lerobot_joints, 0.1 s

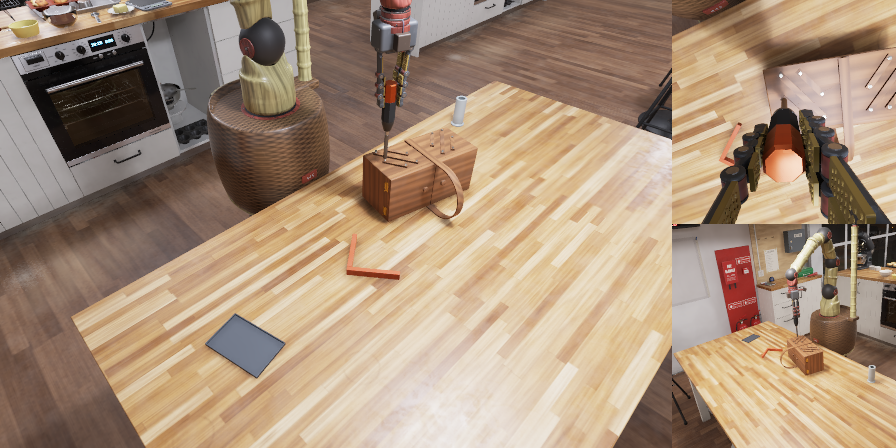R joints -10 -11 27 109 0 57 30, 442 78 1103, -2 0 -100, 35 94 -1, 31. Torso joints 225. Base. Camera 1090 -684 1587, -55 49 -67, 68 73 -2
{"j1.pos": -10.4, "j2.pos": -11.3, "j3.pos": 26.5, "j4.pos": 108.9, "j5.pos": 0.4, "j6.pos": 56.6, "j7.pos": 30.5, "grip.pos": 24, "t1.pos": 225.0, "forward.pos": 0.0, "left.pos": 0.0, "turn_left.pos": 0.0}

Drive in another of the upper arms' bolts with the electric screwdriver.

{"j1.pos": -10.4, "j2.pos": -11.1, "j3.pos": 26.8, "j4.pos": 109.0, "j5.pos": 0.4, "j6.pos": 55.9, "j7.pos": 30.4, "grip.pos": 0, "t1.pos": 225.0, "forward.pos": 0.0, "left.pos": 0.0, "turn_left.pos": 0.0}
